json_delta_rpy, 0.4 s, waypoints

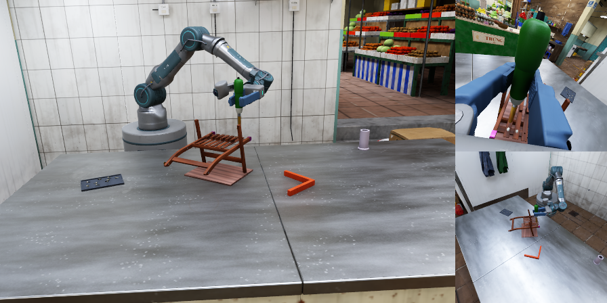R 594 397 277, 83 -54 -14, -55 -84 2, 25. Base. Camera 1924 324 534, -95 3 -32, 5 100 -3

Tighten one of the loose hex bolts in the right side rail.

{"arm": {"position": {"x": -6.2, "y": 2.0, "z": -7.5}, "rotation": {"roll": -0.8, "pitch": -2.8, "yaw": -1.3}, "grip": 0.00}}
